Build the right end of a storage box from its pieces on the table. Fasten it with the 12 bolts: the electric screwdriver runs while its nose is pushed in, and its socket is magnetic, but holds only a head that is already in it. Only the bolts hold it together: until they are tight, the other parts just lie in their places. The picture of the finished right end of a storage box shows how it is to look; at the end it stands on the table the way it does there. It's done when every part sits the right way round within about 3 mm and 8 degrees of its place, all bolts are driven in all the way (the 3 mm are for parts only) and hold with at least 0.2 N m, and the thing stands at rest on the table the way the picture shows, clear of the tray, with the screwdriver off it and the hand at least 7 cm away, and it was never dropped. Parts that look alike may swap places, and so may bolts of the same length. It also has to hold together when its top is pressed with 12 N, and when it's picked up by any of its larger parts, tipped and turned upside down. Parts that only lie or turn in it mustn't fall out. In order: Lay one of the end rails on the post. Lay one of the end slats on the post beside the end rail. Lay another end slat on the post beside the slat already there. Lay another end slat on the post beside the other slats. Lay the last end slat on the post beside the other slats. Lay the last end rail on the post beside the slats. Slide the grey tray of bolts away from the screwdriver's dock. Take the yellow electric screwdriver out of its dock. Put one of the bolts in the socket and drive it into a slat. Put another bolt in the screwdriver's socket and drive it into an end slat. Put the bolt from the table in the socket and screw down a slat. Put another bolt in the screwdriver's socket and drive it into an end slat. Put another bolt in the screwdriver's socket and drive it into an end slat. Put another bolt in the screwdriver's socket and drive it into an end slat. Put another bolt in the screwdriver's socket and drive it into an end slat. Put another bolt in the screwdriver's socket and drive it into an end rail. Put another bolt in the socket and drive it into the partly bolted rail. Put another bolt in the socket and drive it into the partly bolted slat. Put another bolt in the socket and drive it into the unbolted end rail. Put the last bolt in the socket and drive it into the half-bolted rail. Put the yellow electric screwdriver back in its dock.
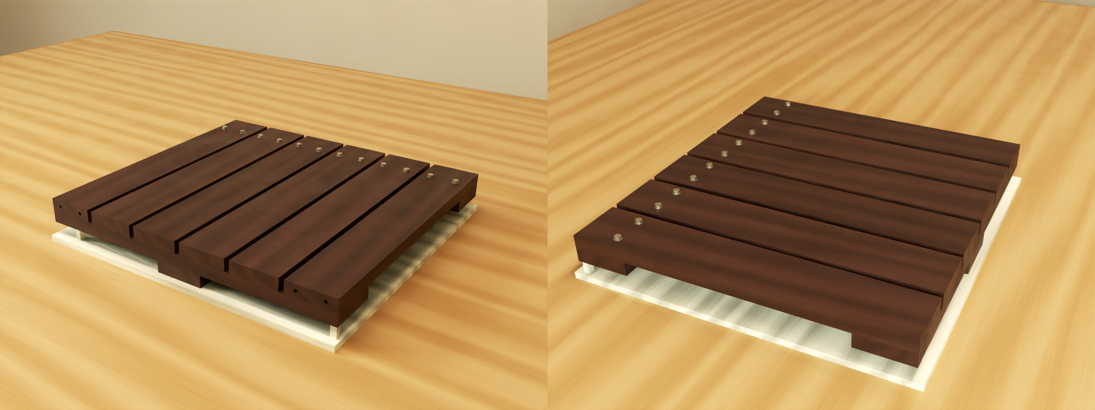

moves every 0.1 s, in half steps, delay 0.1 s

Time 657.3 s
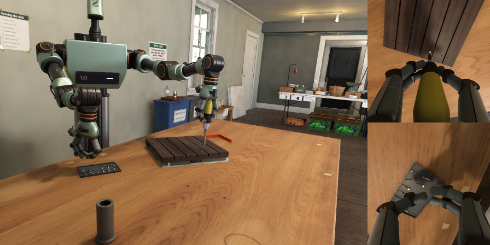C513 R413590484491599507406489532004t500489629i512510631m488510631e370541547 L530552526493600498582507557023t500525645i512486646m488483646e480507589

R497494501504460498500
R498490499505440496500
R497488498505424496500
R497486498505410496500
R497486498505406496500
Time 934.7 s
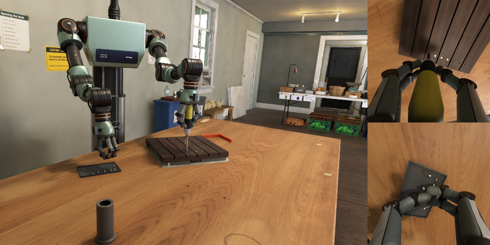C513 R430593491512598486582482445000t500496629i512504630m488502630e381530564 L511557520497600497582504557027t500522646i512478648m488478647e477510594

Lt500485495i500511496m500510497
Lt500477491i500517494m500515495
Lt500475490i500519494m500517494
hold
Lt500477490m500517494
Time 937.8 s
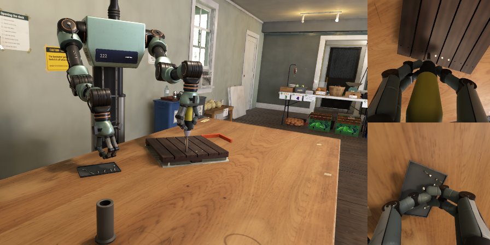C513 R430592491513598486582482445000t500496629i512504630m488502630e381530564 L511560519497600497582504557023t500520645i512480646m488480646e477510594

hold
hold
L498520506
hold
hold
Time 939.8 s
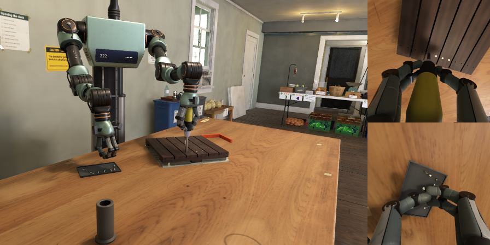C513 R430592491513598486582482445000t500496629i512504630m488502630e381530564 L511561519497600497582504557023t500520645i512480646m488480646e477510594

hold
hold
Li500518494
hold
hold
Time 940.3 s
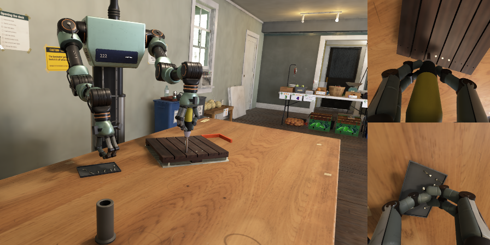C513 R430592491513598486582482445000t500496629i512504630m488502630e381530564 L511561519497600497582504557023t500520645i512480646m488480646e477510594

hold
L498514506
L497510508
L499506509502502501500
L499500509
L499496509
L497494508m500518493
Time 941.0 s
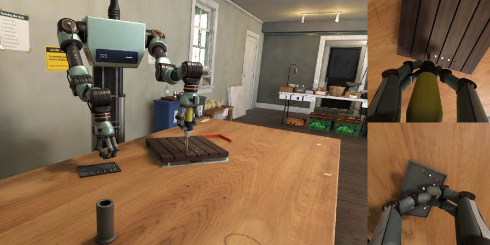C513 R430593490512598486582482445000t500496629i512504630m488502630e381530564 L511560520497600497583504556023t500520645i512480646m488479647e477511595

L498494506
L499488504
L502474501
L504460498
L502458497
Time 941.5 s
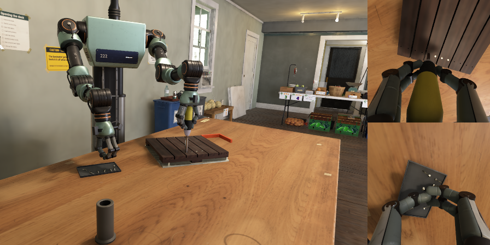C513 R430593490512598486582482445000t500496629i512504630m488502630e381530564 L511557519497600497583504556023t500520645i512480647m488480647e477510594

L502464497
L501476498
hold
hold
hold
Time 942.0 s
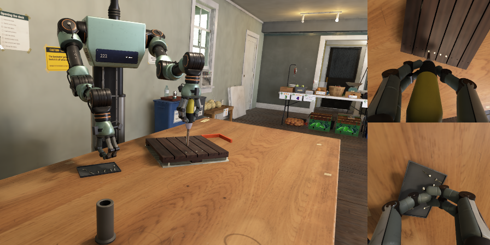C513 R430592491512598486582482445000t500496629i512504630m488502630e381530564 L512551519497600498583504556023t500520645i512480647m488480647e478507593

hold
Li500518493
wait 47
L496494502499502502500
R499494502503510495500 L488492499496504507500
R499492502508520488500 L478488497491508513500
R499484502516538477500 L455482492481514528500
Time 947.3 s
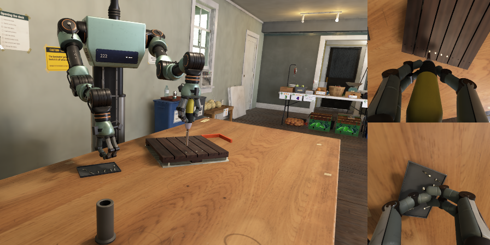C513 R430592491514598487579481441000t500496629i512504630m488502630e380530563 L511551518493600496584508554023t500520645i512480647m488480647e478508593

R499478504522556467500 L429476484471522543500
R499474504530566462500 L417476481465526549500
R499472504534570460500 L413484478460528550500
R501472503537568462500 L415494477458526549500
R501474503542566463500 L415504477455524549500
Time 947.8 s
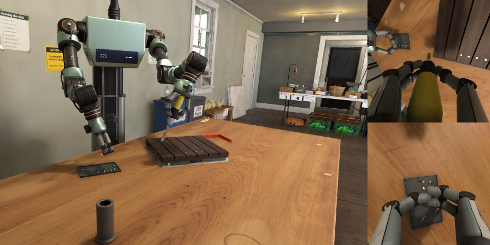C513 R431587491537593495536481409000t500496629i512504630m488502630e371533562 L494548513458588476582548531023t500520645i512481646m488480647e479514598

R502472501546566463500 L415512477452520547500
R501474503549564463500 L416520478450518546500
R501474503550558464500 L432520483460514536500
R501474506552554465500 L456514490472508524500
R509472508543542471500 L476504496485504512500
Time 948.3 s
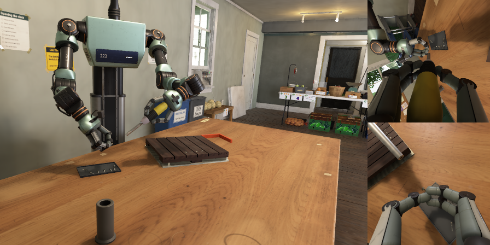C513 R433580492564577502479520404000t500496629i512504630m488502630e360535562 L473552506424551459558581492023t500520645i512481646m488480647e477521603

R516476513529526481500
R520478513517514489500
R516484513
R509490508
R504496505
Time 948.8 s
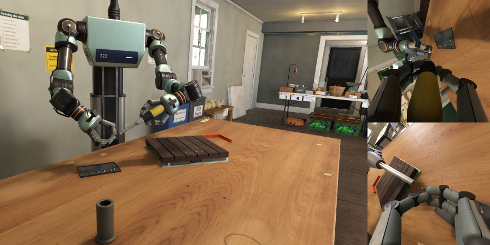C513 R437574494576565503463546419000t500496629i512504630m488502630e357537564 L470553505421544457554583485023t500520645i512481646m488480647e477522604

hold
R499498502
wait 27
Lm500518494
hold
hold
hold
hold
hold
hold
hold
hold
hold
hold
hold
hold
hold
hold
hold
hold
hold
hold
hold
hold
hold
hold
R501496503501500503500
R501494503502498504500
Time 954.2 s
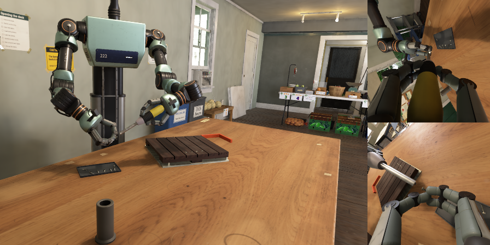C513 R437574494576565503464546419000t500496629i512504630m488502630e358537564 L470553505421544457554583486023t500520645i512481646m488480647e477522604

R504490505504496508500
R505488503507494512500
R505486503507494512500
R502488504505496511500
R502490504503498507500
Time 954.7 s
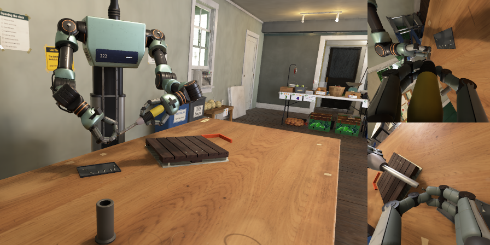C513 R438572494571570508463547420000t500496629i512504630m488502630e361535561 L470553505421544457554583486023t500520645i512481646m488480647e477522604

R504492505
R504494505
R505494503
hold
R502496504
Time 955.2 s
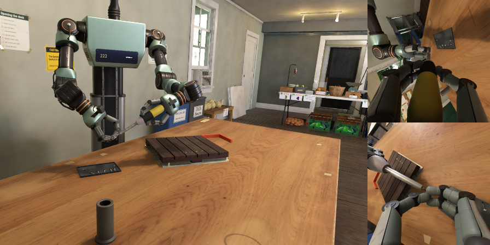C513 R439571495568572510462547420000t500496629i512504630m488502630e363534560 L470553505421544457554583486023t500520645i512481646m488480647e477522604

hold
R499498504
R501498503
R501500503
R501498503501496503500
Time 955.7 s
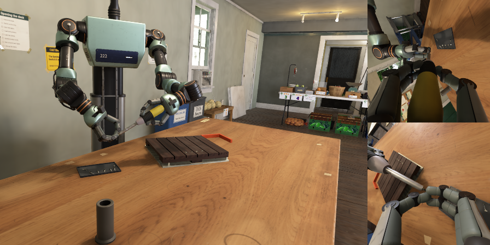C513 R440571495568572510462547420000t500496629i512504630m488502630e363534561 L470553505421544457554583486023t500520645i512481646m488480647e477522604

R498498503501494506500
R499496502494498508500
R499496504484506509500
R499494504484502513500
R499494502494490520500 L499496504
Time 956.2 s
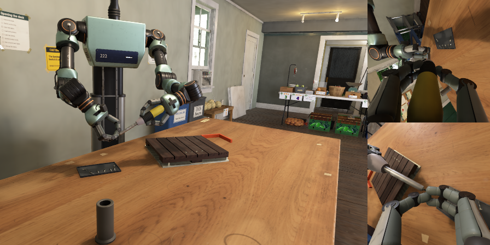C513 R440571495562578505459538417000t500496629i512504630m488502630e365535563 L470553505421544457554583486023t500520645i512481646m488480647e477522604

R498492499496488521500t500506496
R498494499487498513500 Lm500518493
R499496502486504507500
R498494503493500507500
hold
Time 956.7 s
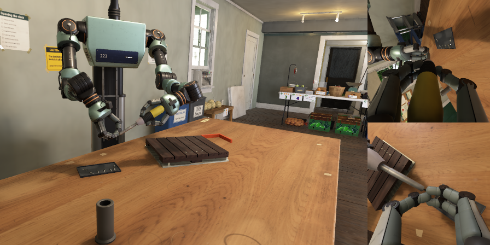C513 R439570494553585501458527413000t500496629i512504630m488502630e369534563 L470553505421544457554583486023t500520645i512481646m488480647e477522604

R499496502501498503500t500505497
hold
hold
hold
hold
hold
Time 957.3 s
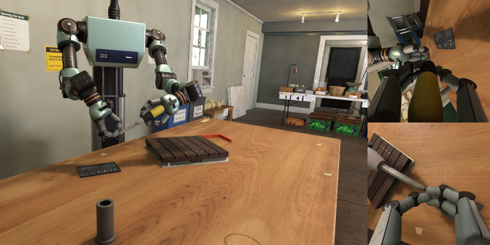C513 R439570495551586502459526413000t500496629i512504630m488502630e370533563 L470553505421544457554583486023t500520645i512481646m488480647e477522604

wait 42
R501498503
Rt500502498i500498499m500500499 Li500518493
R502498504t500495500i500505500m500506500
Rt500490500i500509500m500510500
Rt500490501i500510501m500510501
hold
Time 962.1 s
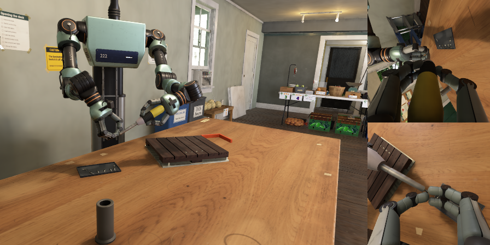C513 R440570495551586502459526413001t500490629i512509630m488508630e371533563 L470553505421544457554583486023t500520645i512481646m488480647e477522604

hold
Ri500501500
hold
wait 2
R496496502
R496492502
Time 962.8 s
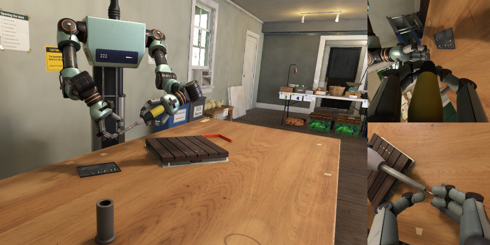C513 R440570495551586502459526413011t500485630i512513631m488513631e370533563 L470553505421544457554583486023t500520645i512481646m488480647e477522604

R492486502 L502496504
R486480503 L508494506502500497500
R474482499504506505500 L528494512509498489500
R463490497507512512500t500503500i500497500m500497500 L550492519517496482500
R454512493511522524500t500503499i500498499m500498499 L570492525524496475500
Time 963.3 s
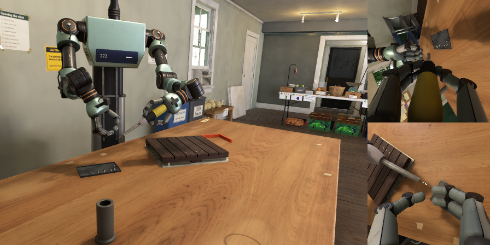C513 R434567494548588502454527415010t500486630i512513631m488513631e368534562 L476553507425552460560580492023t500520645i512481646m488480647e479521604

R443538491513532535500t500507496i500495497m500495497 L583490527528496468500
R441556487514540540500t500510494i500492496m500493496 L592488532530494465500
R440564486513544542500t500507496i500494497m500494497 L594488536532492463500
R441568485511548545500i500496499m500496499 L594488536530492462500
R442566486506546545500t500494504i500504503m500504503 L593488533528492461500
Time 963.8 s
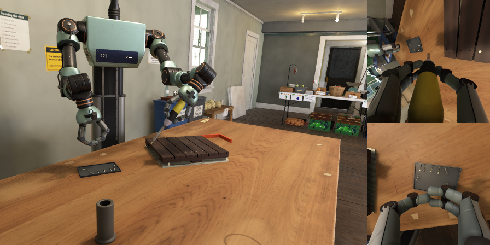C513 R420580490518598502423516438000t500495625i512506627m488506627e369532561 L497551514445579472579560513023t500520645i512481646m488480647e485515602

R457550488502536533500 L581492530526492464500
R471532493500524522500t500494504 L570496525524492468500
R485512497499512512500 L546506518517494478500
R494502501 L519514511509498487500
L504518505
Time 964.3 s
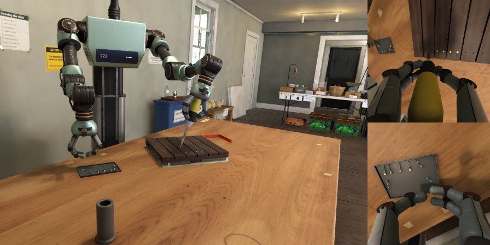C513 R412591487496600503409498459004t500489629i512510630m488510630e373529558 L515552520470595487590533528023t500520645i512481646m488480647e489508598

L496514502
hold
L496500502
hold
hold
hold
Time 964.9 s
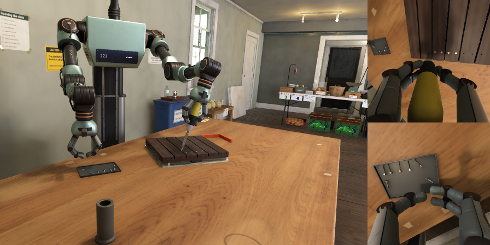C513 R412591488496600502409498458005t500489629i512510630m488511630e373529558 L515555520471595488591532527023t500520645i512481646m488480647e489508598

hold
hold
hold
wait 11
Lt500478491
hold
